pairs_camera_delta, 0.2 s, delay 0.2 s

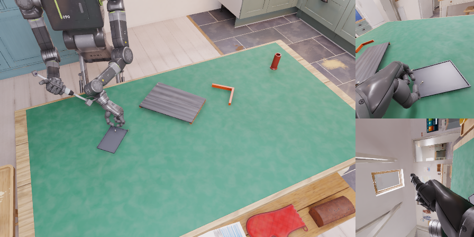R -543 -189 1186, 68 -41 -61, -7 79 -61, 0, tips 65 95 80, 22 40 71, 5 38 71, -11 35 68, -28 43 72. L -319 42 1334, -5 86 50, -99 -12 10, 4, tips 18 -33 106, 18 -61 108, 7 -44 74, -10 -41 66, -21 -39 59. Base. Camera 1826, 1 -65 -76

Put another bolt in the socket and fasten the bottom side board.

R: position x=+0 y=+0 z=-1 thumb thumb_x=+0 thumb_y=+0 thumb_z=+0 index index_x=+0 index_y=+2 index_z=-4 middle middle_x=+0 middle_y=+2 middle_z=-6 ring ring_x=+0 ring_y=+2 ring_z=-5 little little_x=+0 little_y=+0 little_z=-2 | L: position x=-2 y=+16 z=+0 rotation rx=-0.2 ry=-6.3 rz=-7.3 grip=-1 thumb thumb_x=+0 thumb_y=+0 thumb_z=+0 index index_x=+0 index_y=+0 index_z=+0 middle middle_x=+0 middle_y=+0 middle_z=+0 ring ring_x=+0 ring_y=+0 ring_z=-1 little little_x=+0 little_y=+0 little_z=+0
